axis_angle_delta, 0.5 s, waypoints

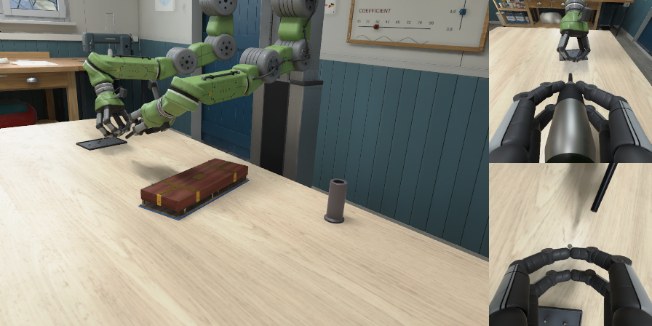R 534 -126 62, -1 53 -85, 93 33 19, 0, tips 18 -7 131, 18 6 131, -18 6 130, -18 -6 130. L 540 68 139, 1 -87 -49, -100 -2 0, 13, tips 19 14 145, 18 -15 145, -18 -12 144, -18 12 144. Base. Camera 1059 1119 423, -62 -71 -32, -76 64 5

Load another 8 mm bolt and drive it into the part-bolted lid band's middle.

right position: 0.7 1.7 -3.4; rotation: 0.18 0.53 -0.83 22.4; thumb: 0.0 0.2 -0.1; index: 0.0 -0.3 -0.2; middle: 0.0 -0.3 -0.1; ring: 0.0 0.3 -0.1
left position: 0.0 0.0 0.1; gripper: 0.0; thumb: -0.2 -1.9 -0.9; index: 0.6 2.8 -1.4; middle: 0.6 2.3 -1.2; ring: 0.6 -2.3 -1.2
base: 0.0 0.0 0.0
